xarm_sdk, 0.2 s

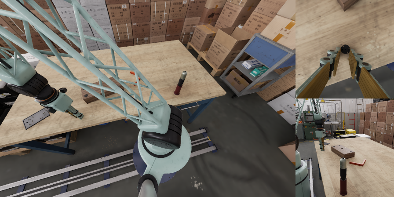R 593 143 24, 1 -3 -100, -97 -26 0, 25. Base. Camera 16 148 668, 29 -49 -82, -86 -51 0
arm.set_servo_cartesian([593.3, 143.1, 24.4, -180.0, -1.9, -74.8])
arm.set_gripper_position(120)
base.move(0.0, 0.0, 0.0)

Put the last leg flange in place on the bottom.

arm.set_servo_cartesian([593.8, 142.2, 36.4, -179.9, -1.9, -74.8])
arm.set_gripper_position(74)
base.move(0.1, 0.0, 0.0)
